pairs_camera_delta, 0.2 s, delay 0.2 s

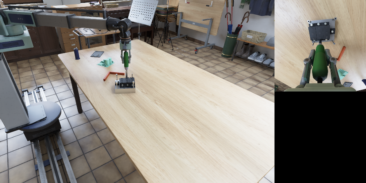R -74 -205 1172, 0 83 56, -100 3 -4, 30. Base. Camera 1428, 1 -84 -55

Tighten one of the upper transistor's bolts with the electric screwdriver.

position x=+0 y=+5 z=+2 rotation rx=-0.2 ry=-0.1 rz=+0.2 grip=-30
